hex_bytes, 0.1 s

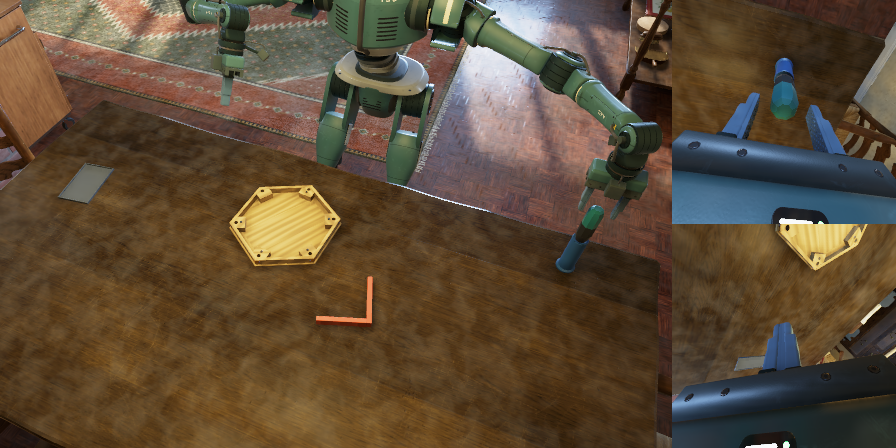R -291 847 1137, -19 87 -46, 42 -35 -84, 0. L 601 887 791, -1 100 0, 92 0 -39, 60. Base. Camera 1111, 0 77 64, 100 0 0

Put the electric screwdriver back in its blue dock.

800800800800800800FFF8007FC776800800800753800800800
